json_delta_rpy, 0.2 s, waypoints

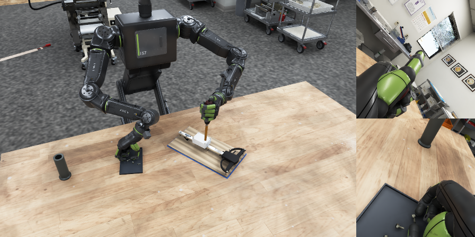R 536 -261 -1, 20 -6 -98, -24 -97 1, 6, tips 17 32 106, 18 62 108, 6 44 74, -10 40 66, -22 39 59. L 611 8 267, 0 -99 10, -99 -1 -11, 0, tips 67 -94 79, 22 -38 74, 5 -31 65, -11 -30 65, -28 -43 75. Base. Camera 1402 -387 907, -73 30 -62, 38 93 1

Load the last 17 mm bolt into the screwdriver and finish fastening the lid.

{"right": {"position": {"x": 1.8, "y": 0.2, "z": -3.0}, "rotation": {"roll": 0.6, "pitch": 0.1, "yaw": 0.4}, "grip": 0.05, "thumb": {"thumb_x": 0.0, "thumb_y": 2.0, "thumb_z": -1.0}, "index": {"index_x": -0.4, "index_y": -0.3, "index_z": 0.1}, "middle": {"middle_x": 0.0, "middle_y": 0.1, "middle_z": 0.2}, "ring": {"ring_x": 0.0, "ring_y": 0.2, "ring_z": -0.4}, "little": {"little_x": 0.2, "little_y": 0.0, "little_z": -0.4}}, "left": {"position": {"x": 0.3, "y": -0.4, "z": 0.2}, "rotation": {"roll": 0.3, "pitch": 0.0, "yaw": 0.0}, "thumb": {"thumb_x": -2.8, "thumb_y": -1.7, "thumb_z": 1.1}, "index": {"index_x": 0.2, "index_y": -0.2, "index_z": -3.9}, "middle": {"middle_x": 0.1, "middle_y": -2.2, "middle_z": -4.9}, "ring": {"ring_x": -0.3, "ring_y": -2.5, "ring_z": -3.1}, "little": {"little_x": -0.1, "little_y": 0.0, "little_z": -2.2}}, "base": {"forward": 0.0, "left": -0.2, "turn_left": 0.0}}
